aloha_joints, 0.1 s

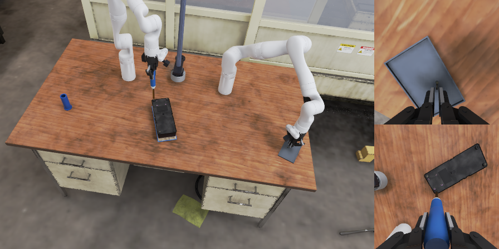R joints 18 7 -28 103 4 70 33, 308 -99 1049, 0 0 -100, 99 -17 0, 30. L joints -58 54 -24 78 24 53 83, 457 734 802, 0 0 -100, -81 -58 0, 7. Camera 1488 197 2151, -62 -4 -79, -14 99 5
[-1.015, 0.935, -0.416, 1.369, 0.414, 0.922, 1.449, 0.08, 0.318, 0.126, -0.485, 1.805, 0.065, 1.224, 0.577, 0.35]

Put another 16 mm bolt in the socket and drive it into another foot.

[-1.015, 0.935, -0.416, 1.369, 0.414, 0.921, 1.449, 0.10, 0.311, 0.122, -0.483, 1.814, 0.056, 1.213, 0.588, 0.00]
